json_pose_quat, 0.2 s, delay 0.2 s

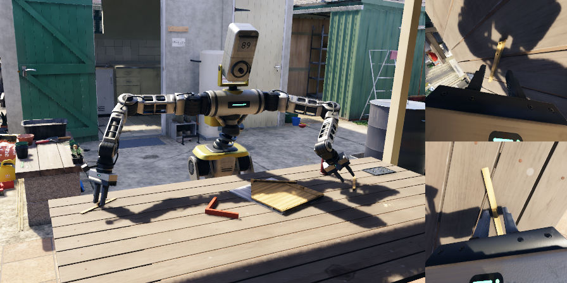R 260 -692 20, 14 -21 -97, -83 -56 0, 28. L 439 414 52, 8 69 -72, -54 -57 -61, 44. Base. Camera 1786 -891 666, -88 40 -25, 41 91 3
{"right": {"position": [0.260, -0.692, 0.020], "rotation": [0.062, 0.876, -0.464, 0.114], "gripper": 0.028}, "left": {"position": [0.439, 0.414, 0.052], "rotation": [0.369, -0.884, 0.277, 0.073], "gripper": 0.044}, "base": [0.000, 0.000, 0.000]}

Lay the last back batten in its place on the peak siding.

{"right": {"gripper": 0.000}}
